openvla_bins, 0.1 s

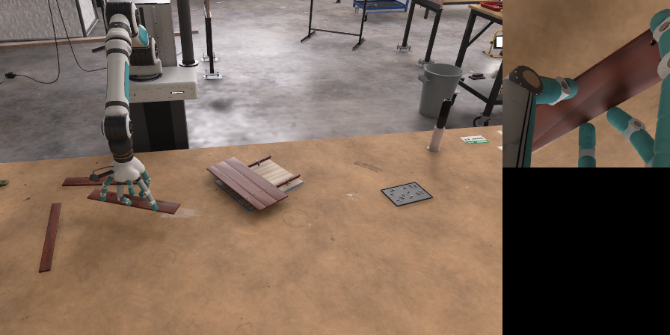R -381 94 1273, 0 83 56, 27 -54 80, 41, tips 0 -27 145, 89 -29 145, 17 24 146, -16 24 145, -93 -30 144. Base. Camera 864, 0 -83 -56

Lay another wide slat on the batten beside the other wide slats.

127 128 128 128 128 128 43 128 128 128 128 128 128 128 128 128 128 128 128 128 128 128 128 130 128
